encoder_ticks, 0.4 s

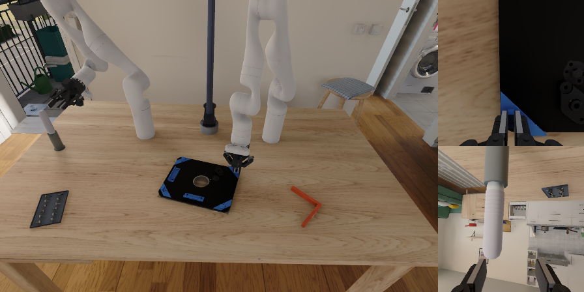R joints -109 45 29 130 -67 98 3, 138 -668 210, 93 -27 -24, 27 96 -4, 56. L joints 44 30 13 125 -15 26 -5, 344 131 57, 0 0 -100, -26 -97 0, 7. Camera 1072 28 783, -77 2 -64, 0 100 4
806,2565,2373,3527,1281,3159,2078,56,2552,2393,2192,3469,1882,2345,1986,7

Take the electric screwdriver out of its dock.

802,2712,2329,3510,1174,3136,2150,56,2552,2393,2192,3469,1883,2346,1986,0
